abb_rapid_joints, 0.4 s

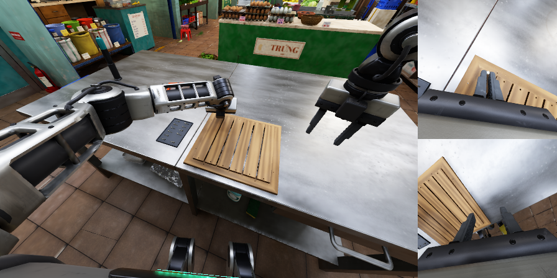R joints 84 62 -70 115 -86 105 -93, 391 -269 930, 0 0 -100, -57 -82 0, 54. L joints 78 7 -91 66 -132 66 -112, 619 -8 803, 58 -3 -82, -3 -100 1, 6. Torso joints 322. Base. Head 4 48. Camera 118 6 1193, 66 5 -75, 8 -100 0
T_ROB_R: MoveAbsJ [83.8,62.3,-70.0,114.7,-86.4,104.7,-92.8], vmax, fine, tool0;
T_ROB_R: g_MoveTo 54.3;
T_ROB_L: MoveAbsJ [78.1,6.5,-91.5,66.2,-132.2,65.8,-111.7], vmax, fine, tool0;
T_ROB_L: g_MoveTo 6.2;
Set_torso [322.1];
Set_base [0.0,0.0,0.0];
Set_head [4.4,48.4];

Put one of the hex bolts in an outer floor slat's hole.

T_ROB_L: MoveAbsJ [77.9,6.4,-91.6,65.9,-132.3,65.6,-111.7], vmax, fine, tool0;
T_ROB_L: g_MoveTo 3.4;
Set_head [4.3,48.3];
